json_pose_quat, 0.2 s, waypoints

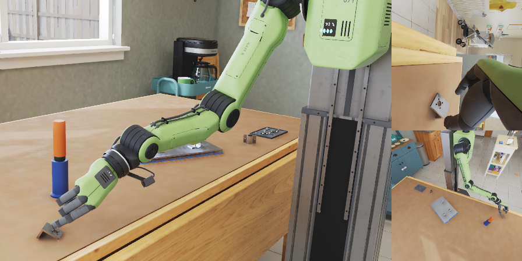R 656 -352 45, 43 -66 -62, 84 55 0, 27, tips 15 17 124, 15 76 125, 6 44 74, -10 40 66. Base. Camera 1248 336 466, -82 -52 -25, -55 83 5
{"arm": {"position": [0.656, -0.352, 0.045], "rotation": [0.385, 0.430, 0.791, -0.206], "gripper": 0.027, "thumb": [0.015, 0.017, 0.124], "index": [0.015, 0.076, 0.125], "middle": [0.006, 0.044, 0.074], "ring": [-0.010, 0.040, 0.066]}, "base": [0.000, 0.000, 0.000]}

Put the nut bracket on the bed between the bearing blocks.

{"arm": {"position": [0.658, -0.356, 0.037], "rotation": [0.384, 0.429, 0.791, -0.205], "gripper": 0.028, "thumb": [0.015, 0.017, 0.125], "middle": [0.006, 0.044, 0.075], "ring": [-0.010, 0.041, 0.065]}}
